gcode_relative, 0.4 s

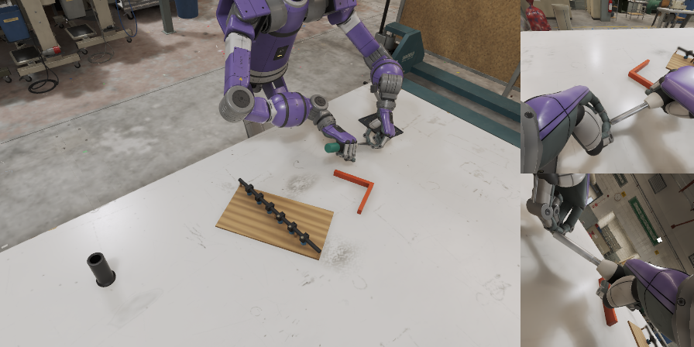R 550 -80 785, 52 -25 -81, 85 28 45, 0, tips 35 64 103, 20 37 69, 6 36 68, -9 33 62. L 507 62 780, -21 -55 -81, -97 0 24, 0, tips 18 -41 106, 19 -54 107, 7 -44 66, -10 -42 58. Base. Camera 1149 -800 1596, -61 39 -69, 53 85 1

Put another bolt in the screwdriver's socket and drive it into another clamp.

T1 M100 (ring) -0.3 0.1 1.1
T2 G91 G1 X-0.5 Y-5.6 Z3.8 A2.2 B0.2 C0.1 S0.5
T2 M100 (thumb) 0.1 -2.2 -1.2
T2 M100 (index) 0.1 2.0 -1.2
T2 M100 (middle) 0.0 -1.3 -2.7
T2 M100 (ring) 0.0 -1.2 -1.5
